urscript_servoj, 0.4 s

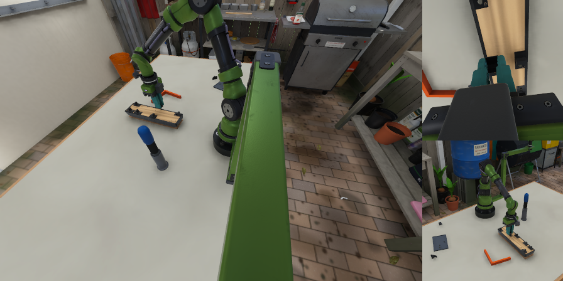R joints 40 27 34 107 -36 62 172, 389 -90 91, -2 0 -100, 9 100 -1, 17. Camera -3 427 540, 14 -60 -78, -97 -23 0
servoj([0.7067, 0.4750, 0.5978, 1.8672, -0.6259, 1.0767, 2.9951])
rq_move(210)

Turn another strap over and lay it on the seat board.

servoj([0.6798, 0.4707, 0.5612, 1.8785, -0.6032, 1.0477, 2.9956])
rq_move(254)
